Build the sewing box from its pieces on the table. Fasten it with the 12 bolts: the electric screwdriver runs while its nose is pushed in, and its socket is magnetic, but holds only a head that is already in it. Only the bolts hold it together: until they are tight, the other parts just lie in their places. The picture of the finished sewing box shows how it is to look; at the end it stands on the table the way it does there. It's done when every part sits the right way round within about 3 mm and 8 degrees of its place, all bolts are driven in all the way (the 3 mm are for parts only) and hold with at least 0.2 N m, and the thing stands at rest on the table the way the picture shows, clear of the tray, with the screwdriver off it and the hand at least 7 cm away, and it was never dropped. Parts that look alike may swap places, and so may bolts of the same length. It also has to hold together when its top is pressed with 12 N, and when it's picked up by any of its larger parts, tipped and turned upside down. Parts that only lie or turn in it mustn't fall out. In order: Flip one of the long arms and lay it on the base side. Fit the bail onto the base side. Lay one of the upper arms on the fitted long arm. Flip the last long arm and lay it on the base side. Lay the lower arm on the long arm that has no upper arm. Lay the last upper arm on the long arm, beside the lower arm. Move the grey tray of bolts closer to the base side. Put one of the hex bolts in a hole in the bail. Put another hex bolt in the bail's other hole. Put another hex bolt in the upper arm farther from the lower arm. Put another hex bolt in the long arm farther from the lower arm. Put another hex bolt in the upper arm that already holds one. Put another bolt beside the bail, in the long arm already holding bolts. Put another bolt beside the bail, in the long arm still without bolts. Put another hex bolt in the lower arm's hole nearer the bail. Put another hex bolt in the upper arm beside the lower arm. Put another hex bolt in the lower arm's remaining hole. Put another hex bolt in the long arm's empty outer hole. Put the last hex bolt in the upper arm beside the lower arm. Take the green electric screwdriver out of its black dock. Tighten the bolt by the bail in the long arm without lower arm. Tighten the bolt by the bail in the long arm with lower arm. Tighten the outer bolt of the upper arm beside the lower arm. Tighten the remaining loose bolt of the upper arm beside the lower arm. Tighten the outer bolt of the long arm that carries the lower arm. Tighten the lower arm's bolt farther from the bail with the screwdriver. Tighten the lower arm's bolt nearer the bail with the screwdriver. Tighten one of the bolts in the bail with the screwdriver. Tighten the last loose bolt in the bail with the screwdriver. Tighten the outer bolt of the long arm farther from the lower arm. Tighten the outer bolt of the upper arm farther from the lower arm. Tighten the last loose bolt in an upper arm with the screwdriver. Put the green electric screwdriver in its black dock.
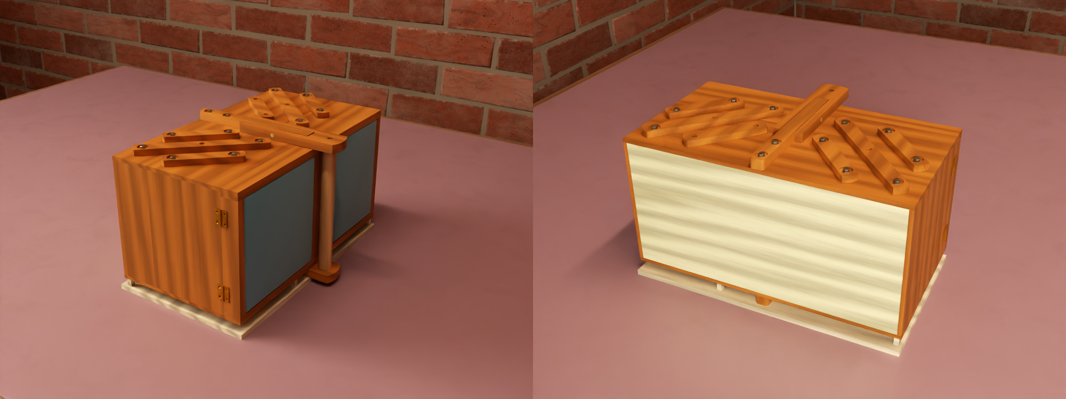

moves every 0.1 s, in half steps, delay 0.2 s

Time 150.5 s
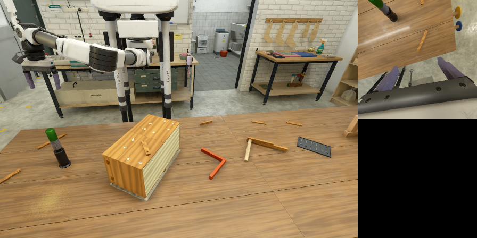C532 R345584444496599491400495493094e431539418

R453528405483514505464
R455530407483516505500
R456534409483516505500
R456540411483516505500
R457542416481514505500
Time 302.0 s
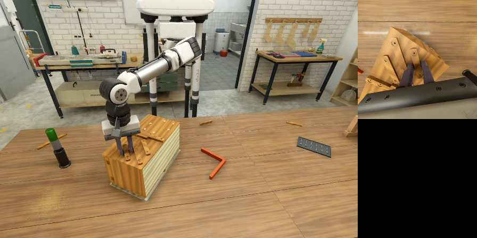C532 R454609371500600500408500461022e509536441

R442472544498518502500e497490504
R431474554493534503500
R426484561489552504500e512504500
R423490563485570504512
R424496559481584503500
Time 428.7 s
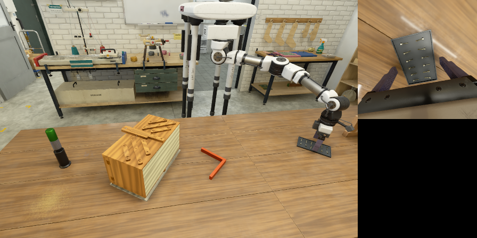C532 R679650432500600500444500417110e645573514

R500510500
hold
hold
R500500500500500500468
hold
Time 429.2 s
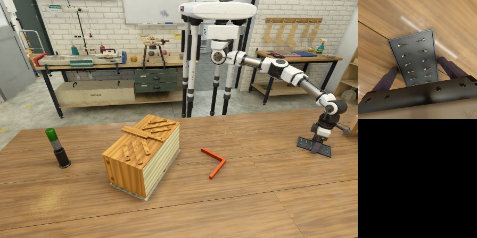C532 R679654432500600500444500417110e645575513

hold
hold
hold
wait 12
R500494502
R500480500
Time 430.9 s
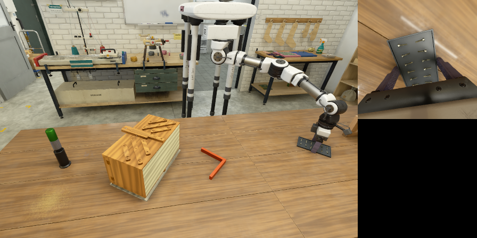C532 R679654432500600500444500417096e645575513

R498472502500502500500
R493470505500508500500
R484468512500516500500e515474523
R475462516498524500500
R463456527500532500500
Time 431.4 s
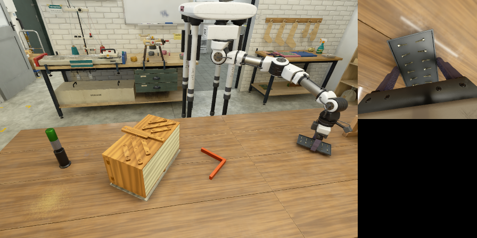C532 R677650433500600500440500420096e646573515

R452456537500542500500e524460552
R441464543500550502500
R432474548500554502500
R428480549500554500500e520472554
R429486552500554500500
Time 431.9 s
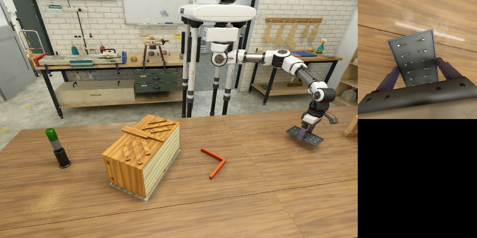C532 R663641443500600499413500452096e653563531

R429490552500556502500e511480544
R431496550502556502500
R432494548502554500500
R432494548500552500500e505486531
R436496545500548500500
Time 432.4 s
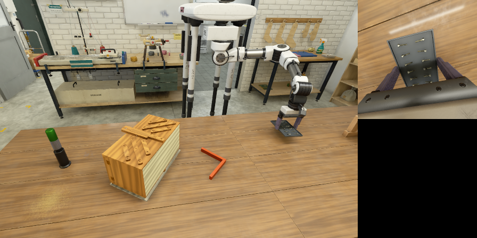C532 R645640456500600500400500501096e656559543

R449498539500540500500
R461498528500530502500
R473496520500520502500e500494510
R484496512500512500500
R493494505
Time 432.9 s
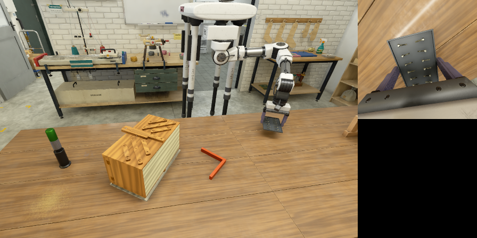C532 R632641466499600499406500534096e657557549

R498494502
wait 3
B500499500
B500496500
B499493500
B498489500
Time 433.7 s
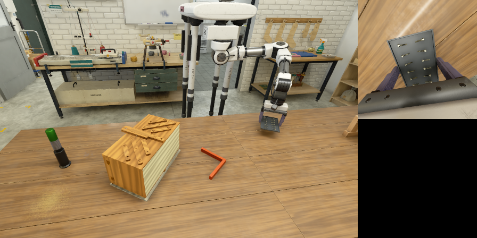C532 R631641466500600499407500536096e657557549

B498485500
B498481500
B498478500
B497475500
B497472501
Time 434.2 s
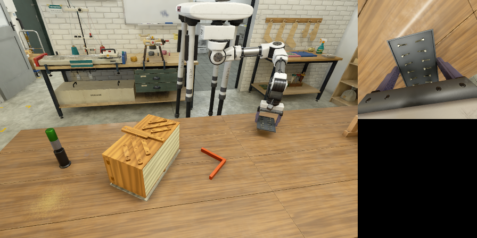C532 R624641466500600499407500536096e648557549

B497469501
B496466500
B496464500
B496462500
B496460500
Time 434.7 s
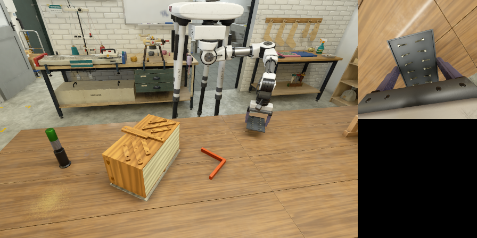C532 R609641465500600499407500536096e635557548

B495458500
B495457501
B495456501
B495455500
B495455500
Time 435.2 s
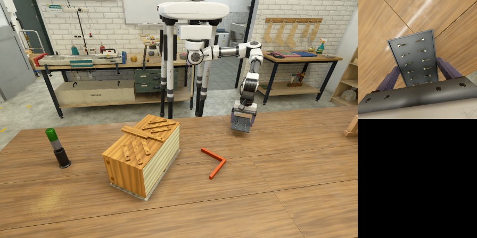C532 R585641464500600499406500535096e608557547

B495455500
B495455501
B495455501
B495456500
B495458500
